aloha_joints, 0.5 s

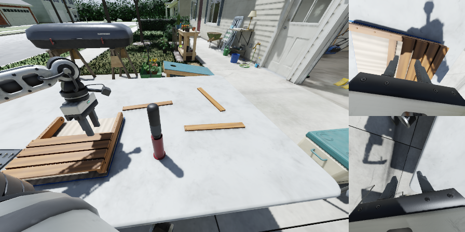R joints 81 77 -70 125 -85 100 -102, 340 -311 128, 0 0 -100, 50 87 0, 52. L joints 94 100 -90 117 -83 98 -40, 277 436 100, -11 -7 -99, -85 -52 13, 43. Torso joints 296. Base. Head 24 40. Camera 118 35 419, 70 31 -64, 41 -91 0
[1.640, 1.741, -1.570, 2.051, -1.451, 1.718, -0.701, 0.39, 1.419, 1.342, -1.230, 2.178, -1.481, 1.749, -1.778, 0.47, 0.296, 0.000, 0.000, 0.000, 0.419, 0.699]

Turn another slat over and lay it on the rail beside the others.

[1.629, 1.676, -1.547, 1.982, -1.448, 1.725, -0.475, 0.47, 1.419, 1.342, -1.230, 2.178, -1.481, 1.749, -1.778, 0.47, 0.296, 0.000, 0.000, 0.000, 0.419, 0.699]
